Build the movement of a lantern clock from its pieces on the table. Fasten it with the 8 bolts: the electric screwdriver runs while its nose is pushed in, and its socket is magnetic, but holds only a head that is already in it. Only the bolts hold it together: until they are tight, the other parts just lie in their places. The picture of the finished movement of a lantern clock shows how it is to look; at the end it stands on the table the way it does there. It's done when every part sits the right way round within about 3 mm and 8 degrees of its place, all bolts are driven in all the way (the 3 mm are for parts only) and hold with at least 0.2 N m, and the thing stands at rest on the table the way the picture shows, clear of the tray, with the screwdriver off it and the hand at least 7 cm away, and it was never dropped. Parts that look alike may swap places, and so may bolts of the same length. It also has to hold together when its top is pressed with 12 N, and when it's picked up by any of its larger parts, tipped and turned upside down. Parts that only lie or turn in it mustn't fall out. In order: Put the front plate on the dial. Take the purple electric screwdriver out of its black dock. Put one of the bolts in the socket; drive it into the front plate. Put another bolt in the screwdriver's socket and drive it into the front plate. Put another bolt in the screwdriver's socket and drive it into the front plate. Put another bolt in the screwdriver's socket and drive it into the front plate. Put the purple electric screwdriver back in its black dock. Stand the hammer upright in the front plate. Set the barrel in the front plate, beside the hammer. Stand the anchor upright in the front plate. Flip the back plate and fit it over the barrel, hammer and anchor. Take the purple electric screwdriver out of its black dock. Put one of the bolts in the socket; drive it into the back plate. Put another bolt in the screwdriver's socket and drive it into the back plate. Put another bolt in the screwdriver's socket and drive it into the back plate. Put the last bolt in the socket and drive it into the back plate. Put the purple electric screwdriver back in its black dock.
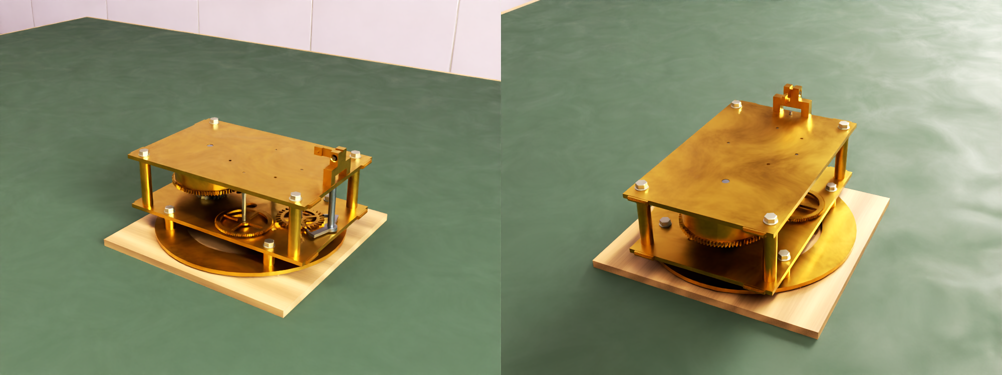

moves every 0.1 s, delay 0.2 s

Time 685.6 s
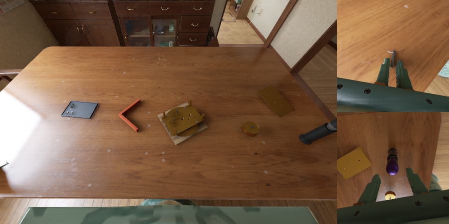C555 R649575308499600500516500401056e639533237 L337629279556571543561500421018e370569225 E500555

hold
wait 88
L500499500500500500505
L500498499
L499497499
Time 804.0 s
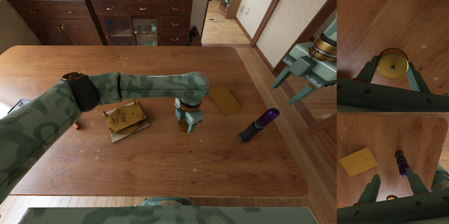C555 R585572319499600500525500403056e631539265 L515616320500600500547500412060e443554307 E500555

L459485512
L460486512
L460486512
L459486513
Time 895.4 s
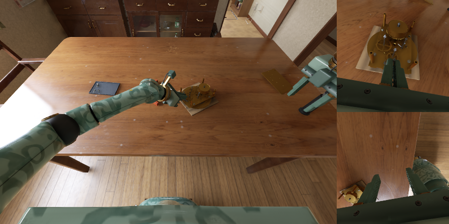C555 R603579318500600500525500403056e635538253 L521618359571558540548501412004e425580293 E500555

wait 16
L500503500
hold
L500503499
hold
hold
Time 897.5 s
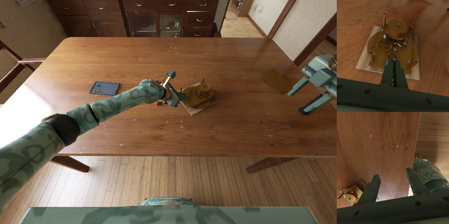C555 R603579318500600500525500403056e636538253 L521618359571558540548502412004e425580293 E500555

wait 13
L500502499
L500501499
L500500499
L500499499
L500498499
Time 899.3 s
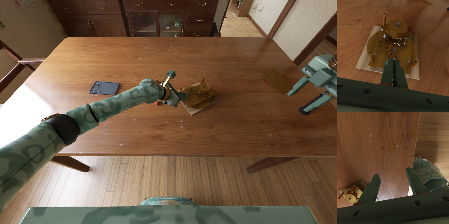C555 R603579318500600500525500403056e635538253 L521618358571558540548501412004e425580293 E500555

hold
L500499499
hold
L500501500
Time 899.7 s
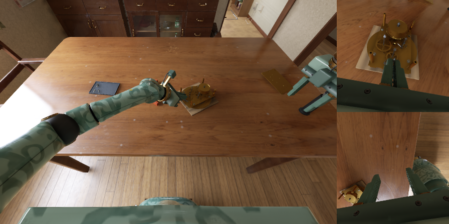C555 R603579318500600500525500403056e635538253 L521618358570559540548501412004e425580293 E500555

hold
L500500499
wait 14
L500500499
hold
L500501499
hold
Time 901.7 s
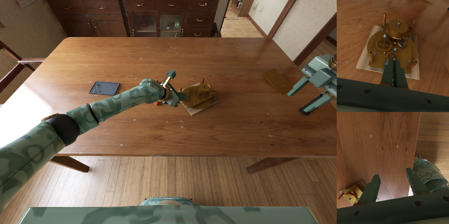C555 R603579318500600500525500403056e635538253 L521619358570559540548501412004e425580293 E500555

hold
hold
hold
hold
hold
hold
hold
hold
hold
hold
hold
hold
hold
hold
hold
hold
L500500499
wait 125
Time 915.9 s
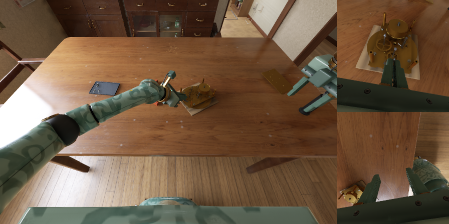C555 R603579318500600500525500403056e635538253 L521619358570559540548501412004e425580293 E500555

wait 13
L500501499500500500514
hold
hold
hold
L500498500
L499497499
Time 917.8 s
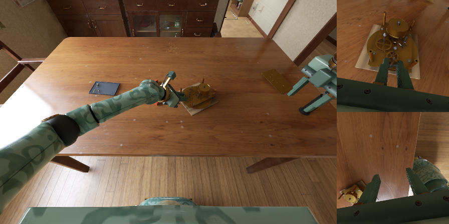C555 R603579318500600500525500403056e635538253 L521619358570559540548501412018e425580293 E500555

L497495498
L495492497
L493489496
L492485495
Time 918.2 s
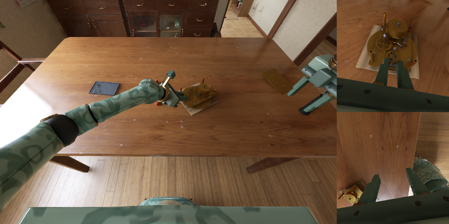C555 R603579318500600500525500403056e635538253 L520618358570559540548501412018e424580293 E500555

L493481496
L496477498
L498478499
L500483499
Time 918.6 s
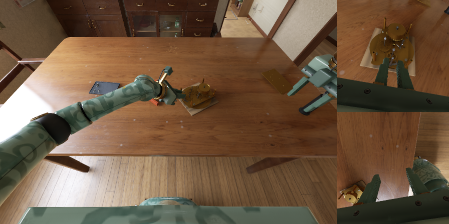C555 R603579318500600500525500403056e636538253 L517611356570559540549501413018e420579293 E500555

L500489499
L500495499
hold
hold
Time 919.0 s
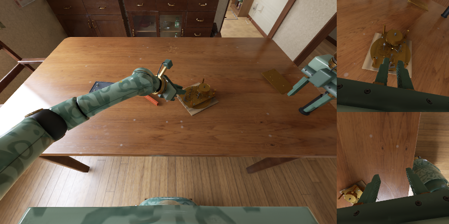C555 R603579318500600500525500403056e635538253 L517605356570559540548501413018e418576294 E500555

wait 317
L499498500
L499496499499500501500
L496495496498500503540
L490496491497500506540
L482498486494500510540
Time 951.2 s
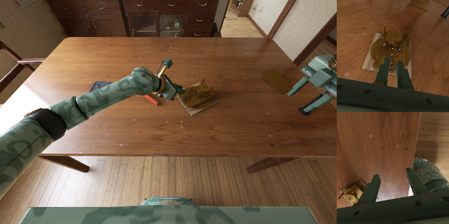C555 R603579318500600500525500403056e635538253 L517604356570559540548501413018e418575295 E500555

L474500480491500515540
L468502475489500519540
L464502473488500520500
L462502472488500521500
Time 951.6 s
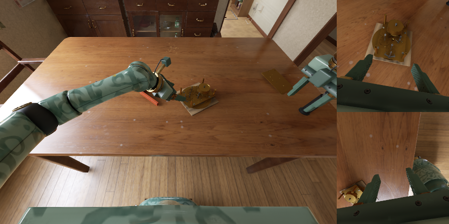C555 R603579318500600500525500403056e636538253 L510603350561571534548501413097e414570296 E500555

L461502472488501522500
L460502471487501522500
L460502471487500521500
L461501472488500520500
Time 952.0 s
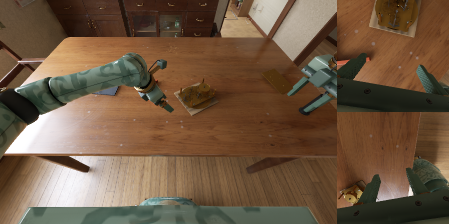C555 R603579318500600500525500403056e636538253 L494604339537590521548501412110e408559299 E500555

L467500476489500518500
L475500481491500515500
L484500488494500510500
L491500493496500506500
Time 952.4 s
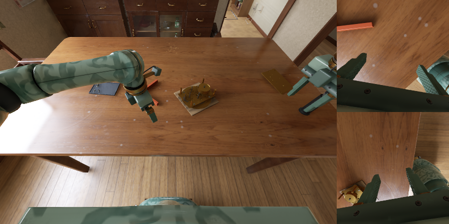C555 R603579318500600500525500403056e636538253 L479605328511599506548500412110e405549300 E500555

L496499497
hold
hold
hold
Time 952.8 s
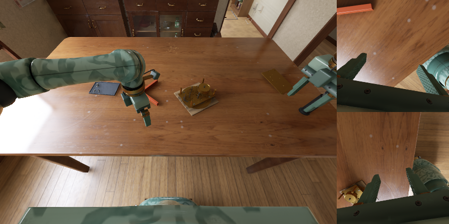C555 R603579318500600500525500403056e636538253 L474605325501600500548500412110e406546301 E500555

hold
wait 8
B502497500
B506492500
L501500500 B510487500
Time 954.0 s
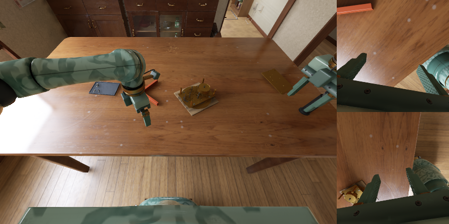C555 R603579318500600500525500403056e635538253 L474605325500600500548500412110e406546301 E500555

B513482500
R500500500 B517477500
B520473500
B522469500
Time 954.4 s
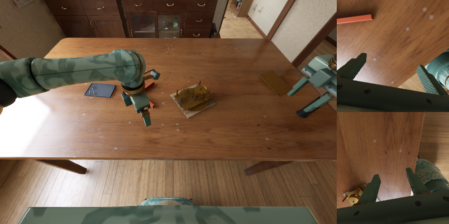C555 R604579318500600500525500403056e636538253 L474605325501600500548500412110e406546301 E500555

B524467500
B525465499
B525465499
B525465500
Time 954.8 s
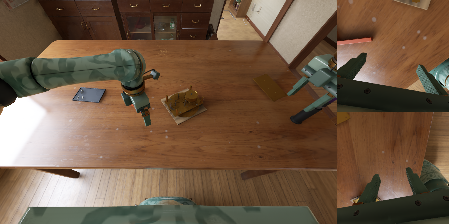C555 R603579318500600500525500403056e634538252 L474605325500600500548500412110e404546300 E500555

B525466500
B524467500
B522470500
B519474500
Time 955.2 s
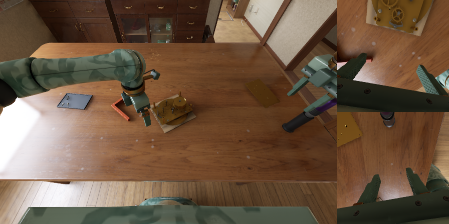C555 R603579318500600500525500403056e635538253 L474605325500600500548500412110e406546301 E500555

B516478500
B512483500
B509488500
B505493500
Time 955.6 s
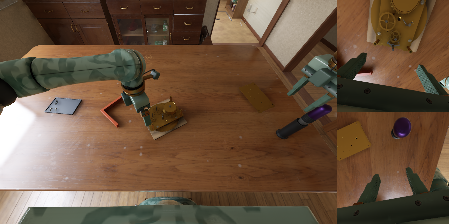C555 R603579318499600500525500403056e634538252 L474605325500600500548500412110e405546300 E500555

hold
hold
hold
hold
